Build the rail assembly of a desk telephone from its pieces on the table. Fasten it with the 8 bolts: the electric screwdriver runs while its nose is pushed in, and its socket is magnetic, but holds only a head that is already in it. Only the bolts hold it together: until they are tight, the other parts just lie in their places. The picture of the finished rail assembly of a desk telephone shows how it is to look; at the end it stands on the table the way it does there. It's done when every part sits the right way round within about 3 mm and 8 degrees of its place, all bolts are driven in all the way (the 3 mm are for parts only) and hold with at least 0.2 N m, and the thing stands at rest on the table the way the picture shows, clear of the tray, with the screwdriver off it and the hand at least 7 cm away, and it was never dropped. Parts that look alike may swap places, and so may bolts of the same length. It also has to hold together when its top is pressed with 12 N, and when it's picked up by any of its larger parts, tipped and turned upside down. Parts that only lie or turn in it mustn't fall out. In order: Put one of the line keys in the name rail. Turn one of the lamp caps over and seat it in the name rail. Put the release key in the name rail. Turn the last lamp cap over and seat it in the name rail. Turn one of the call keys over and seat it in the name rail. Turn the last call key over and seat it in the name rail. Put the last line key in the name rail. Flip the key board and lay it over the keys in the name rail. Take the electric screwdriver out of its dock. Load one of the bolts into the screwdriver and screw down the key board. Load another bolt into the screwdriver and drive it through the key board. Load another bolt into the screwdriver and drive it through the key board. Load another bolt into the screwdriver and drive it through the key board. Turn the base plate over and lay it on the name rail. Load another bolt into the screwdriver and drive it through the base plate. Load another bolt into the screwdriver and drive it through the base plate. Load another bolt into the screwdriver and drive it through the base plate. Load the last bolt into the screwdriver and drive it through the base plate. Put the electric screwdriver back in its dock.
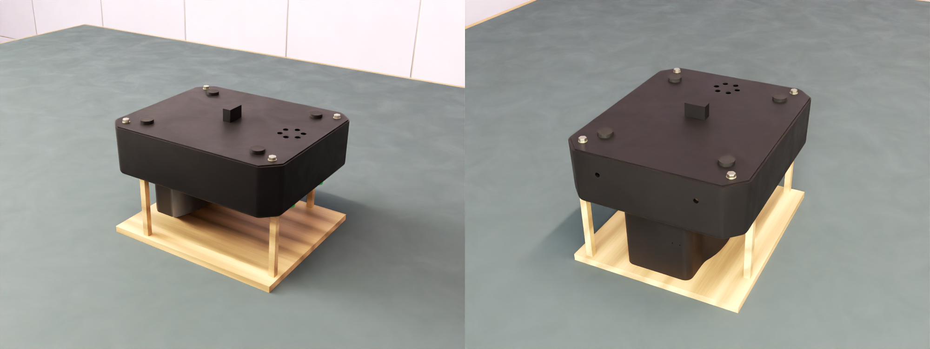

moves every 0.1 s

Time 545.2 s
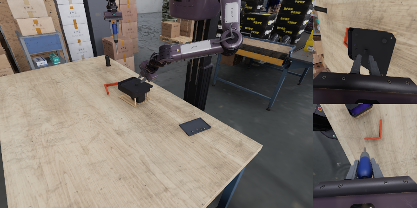C534 R430564564500600500409500458030e453481632 L476617496456579544556562445019e579549453

L491500510476500476500
L491499509477500477500
L492498508479500479500
L495498507483500483500
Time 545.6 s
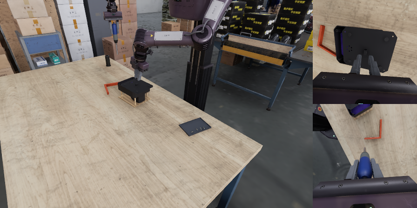C534 R430564564500600500409500458030e453481632 L471617500487598513571519432019e549545462

L497499505487500487500
L500501502493500492500
L502500500497500497500
L503500499
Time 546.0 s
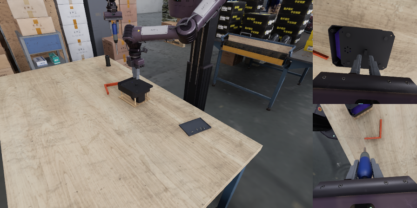C534 R430564564500600500409500458030e453481632 L469617501499600500572501430019e536541470

L502500500
hold
hold
hold
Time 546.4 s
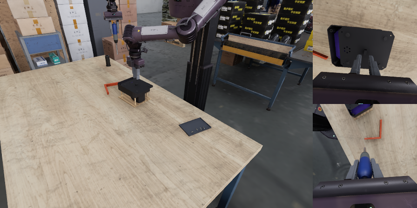C534 R430564564500600500409500458030e453481632 L469617501500600500572500430019e536541470

hold
hold
hold
hold
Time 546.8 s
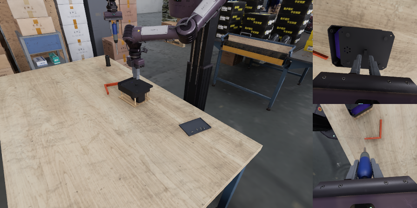C534 R430564564500600500409500458030e453481632 L469617501499600500572500430019e536541470

hold
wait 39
L502500500
L502503499
L502507499
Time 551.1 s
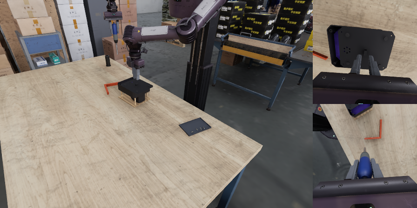C534 R430564564500600500409500458030e453481632 L469618501500600500572500430019e536541470

L503511499
L503514499
L503515499500500500500
L502513499
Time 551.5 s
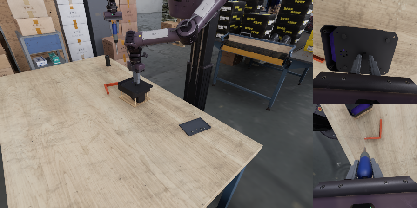C534 R430564564500600500409500458030e453481632 L470625501500600500572500430019e537542471

L501511500
L501508500
L502505500
L502502500
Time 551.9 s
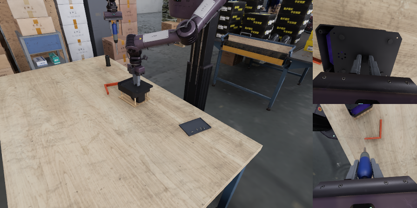C534 R430564564500600500409500458030e453481632 L470628501500600500572500430019e537543472

hold
L502499500500500500500
L502499500500500500482
hold
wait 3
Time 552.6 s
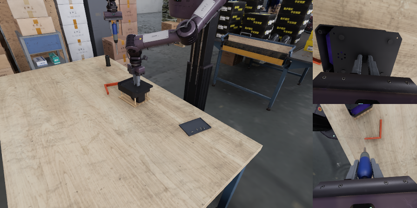C534 R430564564500600500409500458030e453481632 L470628501500600500572500430008e537543472

hold
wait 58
L501498501
L499497502
L497496504e491493504
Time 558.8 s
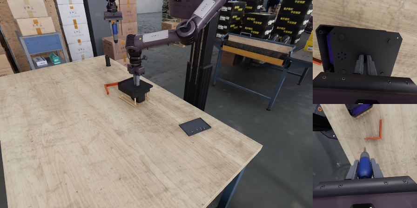C534 R430564564500600500409500458030e453481632 L469628501500600500572500430007e537543473

L496496506
L494497507
L494498508
L495498507
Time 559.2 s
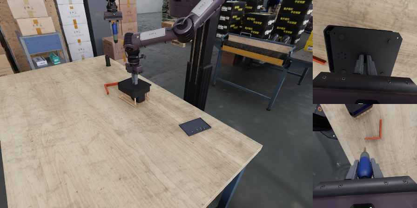C534 R430564564500600500409500458030e453481632 L466628504500600500572500430007e533541475

L496499506500500500500
L496499505
L498499503
L500500501
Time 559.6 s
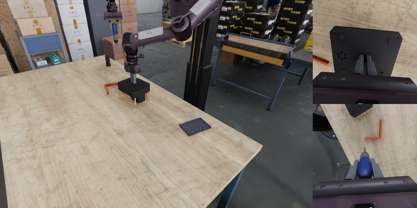C534 R430564564500600500409500458030e453481632 L464628506500600500572500430007e531540478

L502500500
hold
L502499500
hold
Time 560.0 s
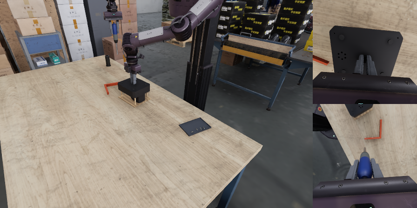C534 R430564564500600500409500458030e453481632 L464628506500600500572500430007e531540479

L502499500
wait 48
L502500500500500500514
L502500500500500500509
hold
hold
hold
hold
hold
hold
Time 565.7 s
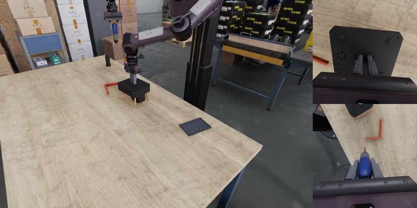C534 R430564564500600500409500458030e453481632 L464628506500600500572500430016e531540479

hold
hold
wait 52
L502497500
L502495500
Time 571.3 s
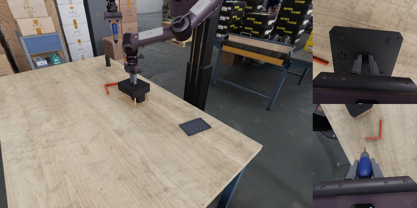C534 R430564564500600500409500458030e453481632 L464628507500600500572500430016e531540479

L503491499500499500493
L505486497500498500500
L510484492500496500500
L519485485500492500500
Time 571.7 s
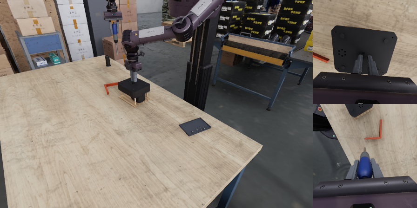C534 R430564564500600500409500458030e453481632 L466623505500600500574500433009e533540475

L527489477500488500500
L534494470500484500500e526505471
L539498466500482500500e529499464
L543502465500481499500e534499465
